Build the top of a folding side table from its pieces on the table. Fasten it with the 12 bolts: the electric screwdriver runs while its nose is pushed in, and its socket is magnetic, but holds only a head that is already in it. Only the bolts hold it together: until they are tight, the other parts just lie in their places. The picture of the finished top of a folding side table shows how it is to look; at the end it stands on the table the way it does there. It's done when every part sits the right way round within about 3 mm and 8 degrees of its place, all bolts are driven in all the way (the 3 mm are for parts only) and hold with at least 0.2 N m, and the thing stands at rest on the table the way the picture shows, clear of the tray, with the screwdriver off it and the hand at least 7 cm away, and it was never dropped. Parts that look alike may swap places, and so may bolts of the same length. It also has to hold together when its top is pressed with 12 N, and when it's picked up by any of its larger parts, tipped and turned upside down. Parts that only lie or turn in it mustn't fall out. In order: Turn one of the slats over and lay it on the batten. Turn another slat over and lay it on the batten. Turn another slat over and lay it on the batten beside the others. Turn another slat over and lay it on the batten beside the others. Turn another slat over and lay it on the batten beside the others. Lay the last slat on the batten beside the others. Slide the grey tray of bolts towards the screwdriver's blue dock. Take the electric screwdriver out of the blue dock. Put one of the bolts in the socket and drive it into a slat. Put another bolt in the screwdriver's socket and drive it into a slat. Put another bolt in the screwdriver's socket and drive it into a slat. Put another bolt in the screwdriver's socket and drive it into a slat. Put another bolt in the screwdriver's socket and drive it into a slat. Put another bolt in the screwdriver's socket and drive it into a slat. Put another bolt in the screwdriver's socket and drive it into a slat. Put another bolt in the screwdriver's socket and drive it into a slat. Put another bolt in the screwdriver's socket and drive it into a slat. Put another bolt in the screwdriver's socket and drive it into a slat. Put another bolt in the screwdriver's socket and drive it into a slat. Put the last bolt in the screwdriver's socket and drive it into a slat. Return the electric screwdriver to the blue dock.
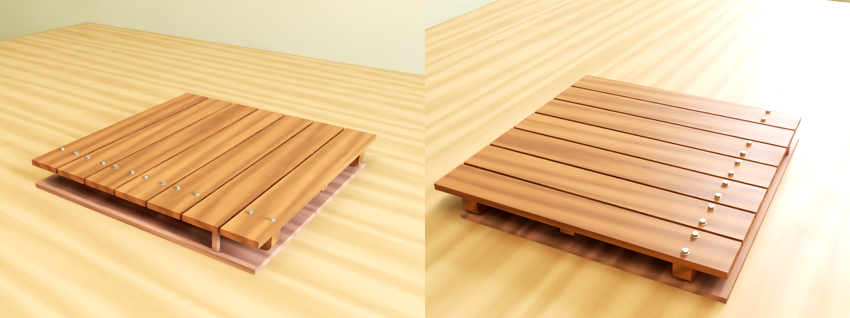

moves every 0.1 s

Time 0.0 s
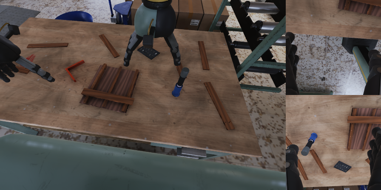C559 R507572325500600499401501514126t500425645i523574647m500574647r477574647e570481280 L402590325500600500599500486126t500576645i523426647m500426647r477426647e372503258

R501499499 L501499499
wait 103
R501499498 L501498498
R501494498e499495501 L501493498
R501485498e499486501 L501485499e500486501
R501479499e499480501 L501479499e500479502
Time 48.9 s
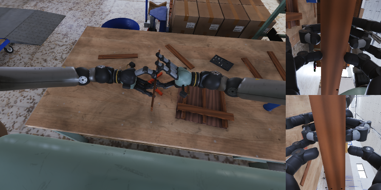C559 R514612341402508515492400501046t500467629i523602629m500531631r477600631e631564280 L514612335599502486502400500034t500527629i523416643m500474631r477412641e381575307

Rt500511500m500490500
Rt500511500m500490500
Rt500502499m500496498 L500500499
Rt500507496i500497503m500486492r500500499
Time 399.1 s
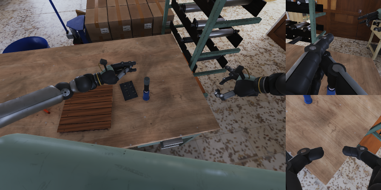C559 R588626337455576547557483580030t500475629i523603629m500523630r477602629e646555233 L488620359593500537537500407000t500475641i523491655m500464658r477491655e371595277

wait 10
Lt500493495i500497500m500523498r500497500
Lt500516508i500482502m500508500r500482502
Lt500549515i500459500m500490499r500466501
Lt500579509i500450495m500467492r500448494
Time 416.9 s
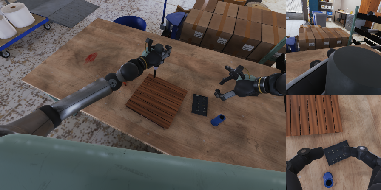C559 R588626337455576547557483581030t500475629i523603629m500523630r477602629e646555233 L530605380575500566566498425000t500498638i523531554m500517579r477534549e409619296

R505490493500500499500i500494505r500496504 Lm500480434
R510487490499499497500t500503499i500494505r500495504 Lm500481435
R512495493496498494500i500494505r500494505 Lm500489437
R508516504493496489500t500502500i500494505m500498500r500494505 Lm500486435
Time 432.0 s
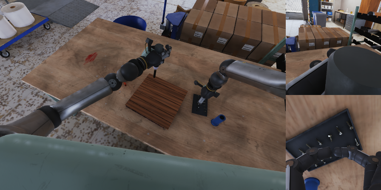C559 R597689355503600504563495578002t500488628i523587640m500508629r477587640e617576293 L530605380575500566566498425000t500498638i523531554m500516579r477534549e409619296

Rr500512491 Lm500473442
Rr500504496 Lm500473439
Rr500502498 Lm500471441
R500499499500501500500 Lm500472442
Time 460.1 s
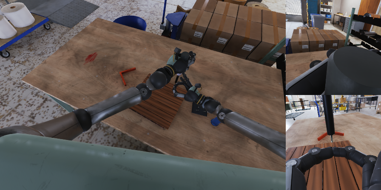C559 R547658362421503562562500579000t500492628i523594637m500504630r477591638e623607257 L559611376574496567567496426000t500498638i523531554m500516579r477534549e437627296

Lm500472441
Lm500473438
Lm500472441
Lm500473438
Lm500472441
Lm500473438
Lm500472441
Lm500473438
Lm500472441
Lm500473438
Lm500472441
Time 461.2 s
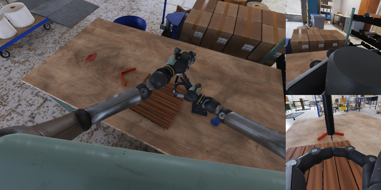C559 R547658362421503562562500579000t500492628i523594637m500504630r477591638e623607257 L559611376574496567567496426000t500498638i523531554m500516579r477534549e437627296

Lm500473438
Lm500472441
Lm500473438
Lm500472441
Lm500473438
Lm500472441
Lm500473438
Lm500472441
Lm500473438
Lm500472441
Lm500473438
Lm500472441
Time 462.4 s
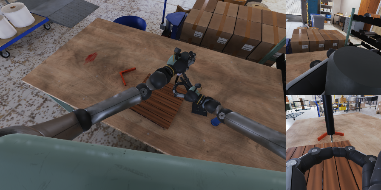C559 R547658362421503562562500579000t500492628i523594637m500504630r477591638e623607257 L559611376574496567567496426000t500498638i523531554m500516579r477534549e437627296

Lm500473438
Lm500472441
Lm500473438
Lm500472441
Lm500473438
R500499498 L498498498m500472441
R502499496 L496495498m500473438
R506499493i500503497 L490496496m500472441
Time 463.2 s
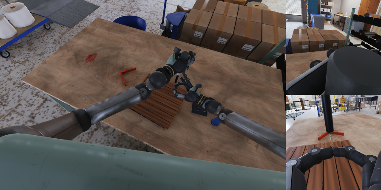C559 R547658362421503562562500579000t500492628i523594637m500504630r477591638e623607256 L559610376574496567567496426000t500498638i523531554m500516579r477534549e436627296

R511499489t500499500i500504497m500501500r500505497e507493496 L479503492m500473438
R509500484499498498500t500498501i500508494m500504501r500509494 L468510489m500472441
R497503481498494496500t500496501m500506501r500510492 L459514487m500473438e461500486
R482506480497490493500i500507494r500507494 L455516486m500472441
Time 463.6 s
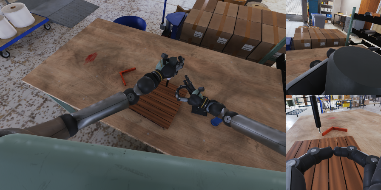C559 R550659356419506558559500581000t500490629i523598633m500507630r477599632e627603254 L546614372574496567567496426000t500498638i523531554m500516579r477534549e423628291

R470508482497489492500i500504496 L453519486m500473438
R465509484497488491500i500503497r500503498 L454519487m500472441e458494481
R462509484496487491500 L453519486m500473438
R463508485496487491500r500503497 L453518486m500472441
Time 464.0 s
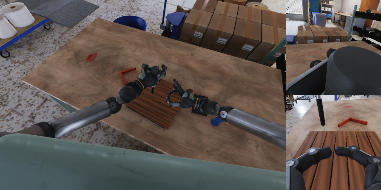C559 R534664347411521541541498591004t500488629i523602629m500510631r477601631e627600260 L524624365574496567567496426000t500498638i523531554m500516579r477534549e405625282

R463509484496487491500 L453518485m500473438
R465509485497488491500 L453519485m500472441e463483481
R467508486497489492500 L454518486m500473438
R471507488497490494500 L458517487m500472441
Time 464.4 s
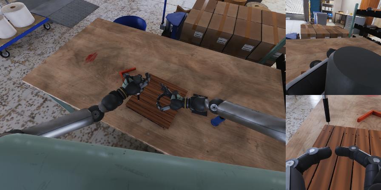C559 R519668341409533524525498597005t500488629i523602629m500510631r477602629e623599269 L504632360574496567567496426000t500498638i523531554m500516579r477534549e389618273

R476506490498491495500 L464515489m500473438
R481505491498493495500 L473515490m500472441
R485503493498495496500e491497515 L485516494m500473438
R489502494499496498500 L494516497m500472441
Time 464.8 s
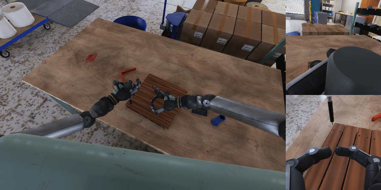C559 R512671338409539515516500599005t500488629i523602629m500510631r477602629e619599276 L495639357574496567567496426000t500498638i523531554m500516579r477534549e382614267

R493502496499497498500 L498512499m500473438
R496501497 L499507499m500472441
R498499499500499500500 Lm500473438
Lm500472441
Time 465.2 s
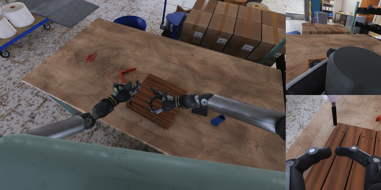C559 R510671337409540511513500599005t500488629i523602629m500510631r477602629e617599278 L494643356574496567567496426000t500498638i523531554m500516579r477534549e383615266

Lm500473438
L501499499m500472441
Lm500473438
Lm500472441
Lm500473438
Lm500472441
Lm500473438
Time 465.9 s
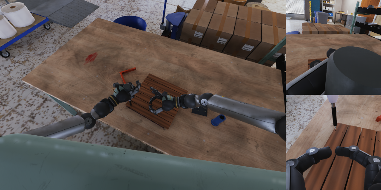C559 R510671337409540511513500599005t500488629i523602629m500510631r477602629e617599278 L494643356574496567567496426000t500498638i523531554m500516579r477534549e383615266

Lm500472441
Lm500473438
Lm500472441
Lm500473438
Lm500472441
Lm500473438
L500501499m500472441
L500503500m500473438
L500504500m500472441
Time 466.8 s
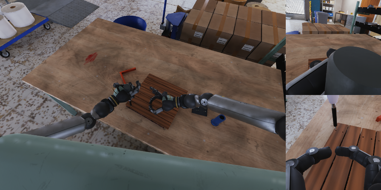C559 R510671337409540511513501599005t500488629i523602629m500510631r477602629e617599278 L494643357574496567567496426000t500498638i523531554m500516579r477534549e384616266

L500503500m500473438
L501502499m500472441
L501501499m500473438
L500501499m500472441
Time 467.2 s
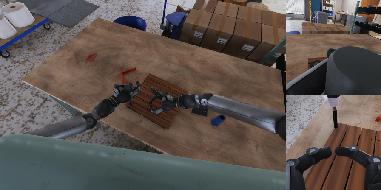C559 R510671337409540511513500599005t500488629i523602629m500510631r477602629e617599278 L494645357574496567567496426000t500498638i523531554m500516579r477534549e384617266

L500502499m500473438
Lm500472441
Lm500473438
R500499499 L500501499m500472441
Lm500473438
Lm500472441
Lm500473438
Lm500472441
Lm500473438
Lm500472441
Lm500473438
Lm500472441
Lm500473438
Lm500472441
Lm500473438
L499500498m500472441
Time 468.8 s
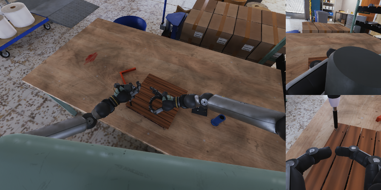C559 R510671337409540511513500599005t500488629i523602629m500510631r477602629e617599278 L494645357574496567567496426000t500498638i523531554m500516579r477534549e385617267

L498499497m500473438
Lm500472441
L500500499m500473438
L502501501m500472441
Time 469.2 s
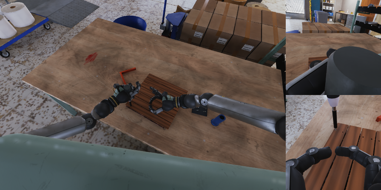C559 R510671337409540511513500599005t500488629i523602629m500510631r477602629e617599278 L494645357574496567567496426000t500498638i523531554m500516579r477534549e384616266

Lm500473438
L500498497m500472441
L498498495m500473439
L498498499m500472441e498498504
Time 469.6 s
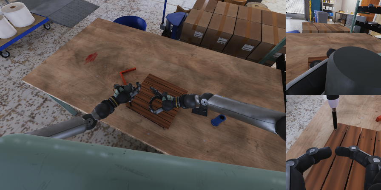C559 R510671337409540511513501599005t500488629i523602629m500510631r477602629e617599278 L494646356574496567567496426000t500498638i523531554m500516579r477534549e384617266

L499499503m500473439
L502499502m500472441
L504498498m500473439
L500498496m500472441
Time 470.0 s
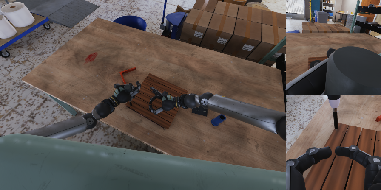C559 R510671337409540511513501599005t500488629i523602629m500510631r477602629e617599278 L494645357574496567567496426000t500498638i523531554m500516579r477534549e385616267

L497499497m500473439
L498499501m500472441
L501499503m500473439
L502499501m500472441
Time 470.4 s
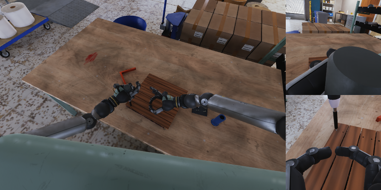C559 R510671337409540511513500599005t500488629i523602629m500510631r477602629e618599278 L494646357574496567567496426000t500498638i523531554m500516579r477534549e385616267

L501500498m500473439
Lm500472441
L500499498m500473439
Lm500472441
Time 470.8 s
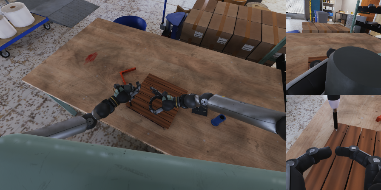C559 R510671337409540511513500599005t500488629i523602629m500510631r477602629e617599278 L494646357574496567567496426000t500498638i523531554m500516579r477534549e385616267

Lm500473439
Lm500472441
Lm500473439
L500499499m500472441
L500502499m500473439
L500505499m500472441
L500507498m500473439
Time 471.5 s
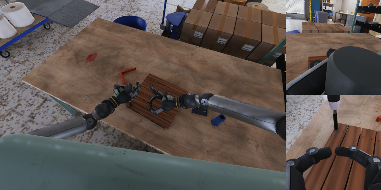C559 R510671337409540511513500599005t500488629i523602629m500510631r477602629e617599278 L494647357574496567567496426000t500498638i523531554m500516579r477534549e385617267

L500509499m500472441
L501508499m500473439
L501505500m500472441
Lm500473439
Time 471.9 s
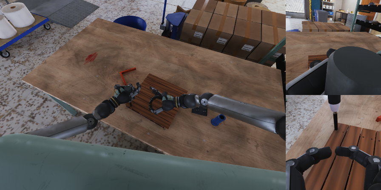C559 R510671338409540511513500599005t500488629i523602629m500510631r477602629e617599279 L494648358574497567567496426000t500498638i523531554m500516579r477534549e385617267

Lm500472441
Lm500473439
Lm500472441
Lm500473439
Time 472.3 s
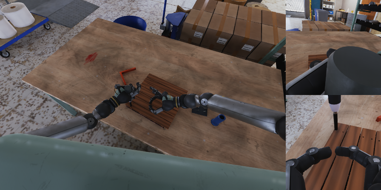C559 R510671337409540511513500599005t500488629i523602629m500510631r477602629e617599279 L494648358574498567567495426000t500498638i523531554m500516579r477534549e385617267

Lm500472441
Lm500473439
Lm500472441
Lm500473439e513515478
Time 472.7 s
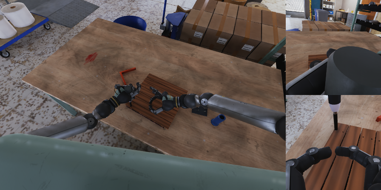C559 R510671337409540511513500599005t500488629i523602629m500510631r477602629e617599279 L494648358574498567567495426000t500498638i523531554m500516579r477534549e385617267

Lm500472441
R503498498 Lm500473439
R507496498 Lm500472441
R515493499501500499500 Lm500473439
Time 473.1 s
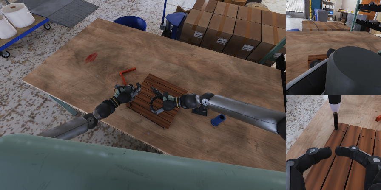C559 R511671337409540511513500599005t500488629i523602629m500510631r477602629e618598278 L494649358574497567567496426000t500498638i523531554m500516579r477534549e388621262

R524490498503498498500 Lm500472441
R531492500512493493500 L500504498m500473439
R533497503523487487500 Lm500472441
R533500505529482484500e510471509 Lm500473439
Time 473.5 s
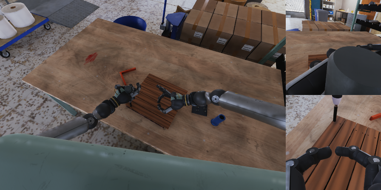C559 R524668338413548511502481598005t500488629i523602629m500510631r477602629e624591276 L494649358574498567567496426000t500498638i523531554m500516579r477534549e388621262

R532502505530478482500 Lm500472441
R532503506529476482500 Lm500473439
R531503505528475482500 Lm500472441
R530503505526474482500 Lm500473439
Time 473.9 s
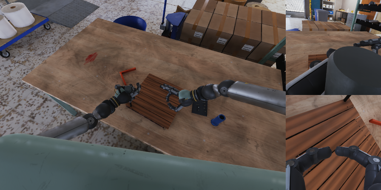C559 R538670340425566508461446575005t500488629i523602629m500510631r477603629e627579280 L494649358574498567567496426000t500498638i523531554m500516579r477534549e388621262

R530503506525472483500 L499504498m500472441
R530503506524470483500e495475515 Lm500473439
R529503506522469483500 Lm500472441
R530503507521467483500 Lm500473439
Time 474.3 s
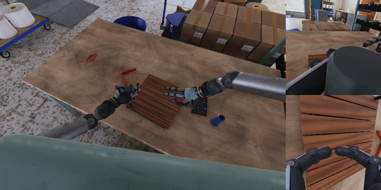C559 R550673342439579505427441534005t500488629i523602629m500510631r477603629e626569285 L494650358574498567567496426000t500498638i523531554m500516579r477534549e388621262

R531504505519466484500 Lm500472441
R531503505516465484500 Lm500473439
R531503506515464484500 L500504498m500472441
R530503506513463485500e490491513 Lm500473439
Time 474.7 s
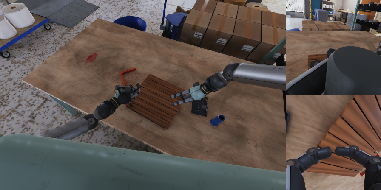C559 R566675345460592501413462470005t500488629i523602629m500510631r477603629e623561291 L494650358574497567567496426000t500498638i523531554m500516579r477534549e388621262

R531504505511462485500e490496511 Lm500472441
R530504505509461485500e489498512 Lm500473439
R529503506507462486500e488500512 Lm500472441e503503501
R528504505504463487500 Lm500473439
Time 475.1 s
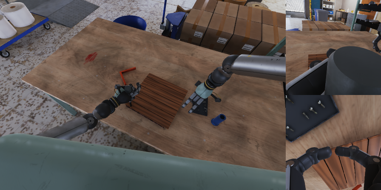C559 R578675347478598498435484426005t500488629i523602629m500510631r477603629e619558295 L494648358574498567567496426000t500498638i523531554m500516579r477534549e387620262

R528504505503464488500e486501513 Lm500472441
R522512504501470490500 Lm500473439e504503499
R515521502500479493500e487516510 Lm500472441
R508523500500489495500e491521505 Lm500473439e503506500
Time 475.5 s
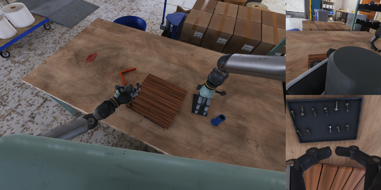C559 R590681349496600495478494403005t500488629i523602629m500510631r477603629e614561300 L494649358574497567567496426000t500498638i523531554m500516579r477534549e387620262

R503519500 L499503499m500472441
R500515500 Lm500473439
R499511499 L500504498m500472441
R499504500 Lm500473439
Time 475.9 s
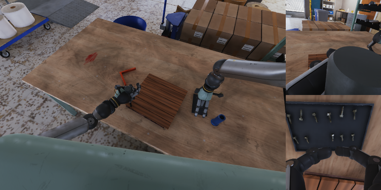C559 R590689350499600495481495402005t500488629i523602629m500510631r477603629e611567300 L494649358574498567567496426000t500497638i523531554m500516579r477534549e388621262

L500504498m500472441
Lm500473439
Lm500472441
Lm500473439
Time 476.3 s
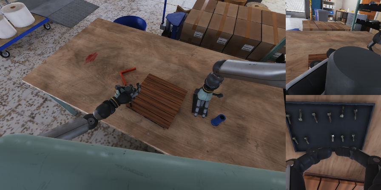C559 R590689350499600495481495402005t500488629i523602629m500510631r477603629e611568300 L494650358574498567567496426000t500497638i523531554m500516579r477534549e388621262

R500499499 Lm500472441
Lm500473439
Lm500472441
Lm500473439
Lm500472441
Lm500473439
Lm500472441
Lm500473439
Lm500472441
Lm500473439
Lm500472441
Lm500473439
Lm500472441
Lm500473439
Lm500472441
Lm500473439
Lm500472441
Lm500473439
Lm500472441
Lm500473439
Lm500472441
Lm500473439
Lm500472441
Lm500473439
Lm500472441
Lm500473439
Lm500472441
Lm500473439
Lm500472441
Lm500473439
Lm500472441
Lm500473439
Lm500472441
Lm500473439
Lm500472441
Lm500473439
Lm500472441
Lm500473439
R500501499500501500500 Lt500485493m500472441
R501502498500504500500 Lm500473439
R501503498500506500500 Lm500472441
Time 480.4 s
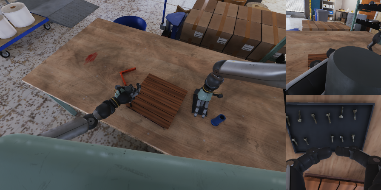C559 R591690349499600495480495402005t500488629i523602629m500510631r477603629e611568300 L494650358574498567567496426000t500497638i523531554m500516579r477534549e388621262

R501504498500507500500 Lm500473439
R501504498501508500500 Lm500472441
R501504498501508500500 Lm500473439
R501505498500507500500 Lm500472441
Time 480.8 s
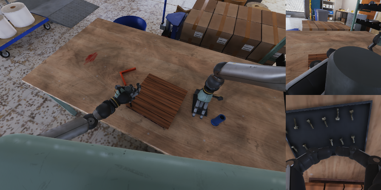C559 R591692349498600496467495406005t500488629i523602629m500510631r477603629e612570299 L494650358574498567567496426000t500498638i523531554m500516579r477534549e388621262

R501505499500505500500 Lm500473439
R500505499500504500500 Lm500472441
R500505499500503500500 Lm500473439
R499505499 Lm500472441
